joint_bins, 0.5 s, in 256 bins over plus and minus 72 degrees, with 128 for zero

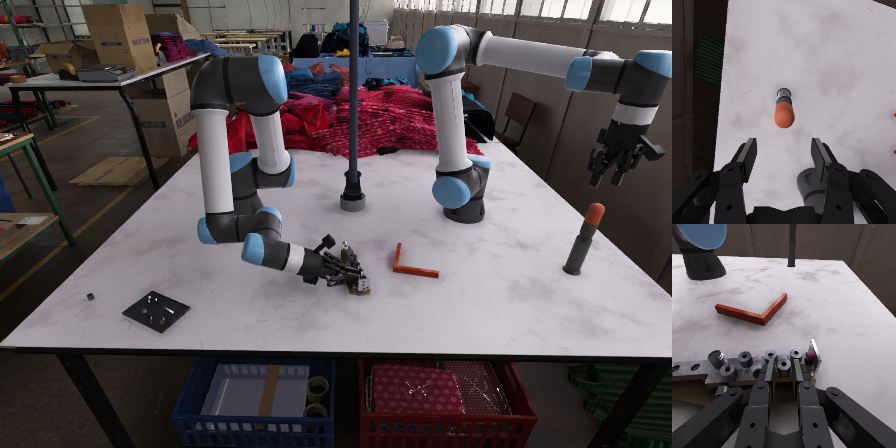R joints 7 33 124 149 25 82, 482 -14 47, -16 89 -42, 98 18 0, 19. L joints -54 -15 110 96 90 -39, 394 647 295, 0 0 -100, 26 -97 0, 60. Camera 1267 -17 686, -85 -3 -52, -3 100 -1

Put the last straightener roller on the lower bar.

126 123 128 120 128 124 55 128 128 128 128 128 128 180
